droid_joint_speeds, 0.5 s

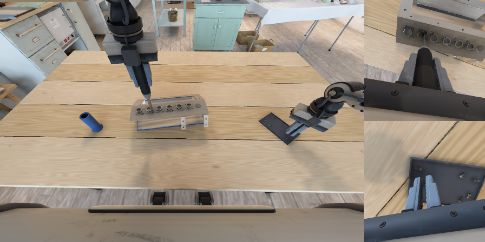R joints 68 78 -91 88 -89 71 46, 375 -466 35, -7 6 -100, 60 80 1, 8. L joints 113 34 -103 103 -72 86 74, 422 117 255, 0 0 -100, 13 -99 0, 28. Torso joints 390. Base. Head 0 55. Camera 112 0 492, 57 0 -82, 0 -100 0

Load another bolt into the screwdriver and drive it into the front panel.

[-0.03, -0.20, 0.01, -0.42, 0.27, 0.20, -0.16, 0.92, -0.01, 0.00, 0.00, 0.00, -0.01, -0.01, 0.00, 1.00, 0.000, 0.000, 0.000, 0.000, 0.00, 0.00]
